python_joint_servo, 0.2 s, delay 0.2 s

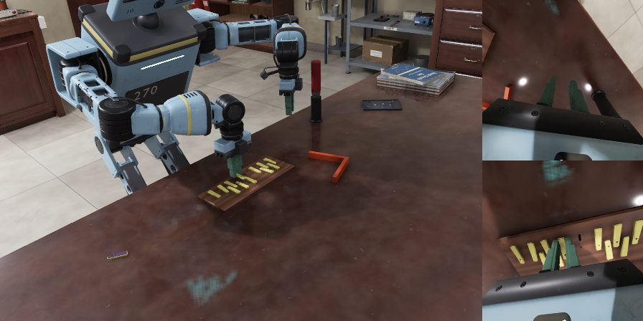R joints 113 15 -94 86 -97 84 70, 522 -28 37, 0 -1 -100, -3 100 -1, 12. L joints 114 67 -86 120 -93 89 -97, 440 318 103, 0 0 -100, -50 87 -1, 26. Torso joints 358. Base. Camera 1441 -793 731, -66 57 -48, 68 72 -8
right.servo_j([1.965, 0.254, -1.634, 1.496, -1.702, 1.468, 1.220])
right.gripper.move(0.012)
left.servo_j([1.996, 1.164, -1.503, 2.091, -1.626, 1.561, -1.695])
left.gripper.move(0.026)
torso.move(0.358)
base.move(0.000, 0.000, 0.000)

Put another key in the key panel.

right.servo_j([1.954, 0.250, -1.640, 1.488, -1.710, 1.458, 1.216])
right.gripper.move(0.000)
